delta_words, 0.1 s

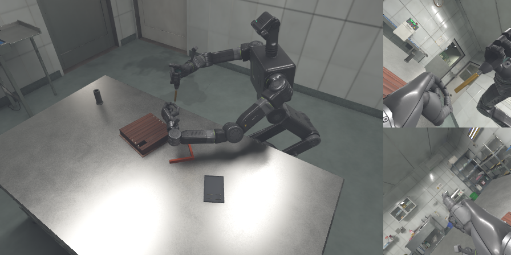R -55 675 1070, 14 0 -99, -98 -16 -13, 0, tips 65 95 80, 22 44 70, 5 43 70, -11 40 70, -29 46 72. L -88 879 1141, 42 -4 91, 89 23 -40, 0, tips 18 -39 106, 19 -52 108, 6 -44 64, -11 -42 57, -22 -42 52. Base. Camera 1059, 0 68 73, 100 -1 0

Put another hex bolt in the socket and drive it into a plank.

R right 0 tipaway 0t499501500i500501497m500501496r500501497l500500499 L up 2 near 1 open 1t500496497i500503498m500500500r500500500l500500500 B500500500
